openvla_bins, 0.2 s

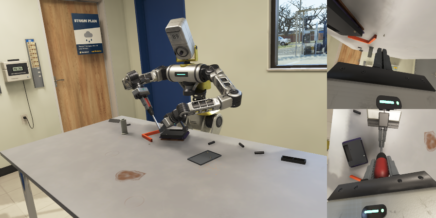R -87 -10 1467, 46 88 -12, -42 10 -90, 30. L -10 120 1442, -54 55 64, -64 22 -73, 2. Base. Camera 549, -9 -97 -23

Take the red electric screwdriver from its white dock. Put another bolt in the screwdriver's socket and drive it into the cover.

128 128 128 128 128 128 47 128 128 128 128 128 128 1 128 128 128
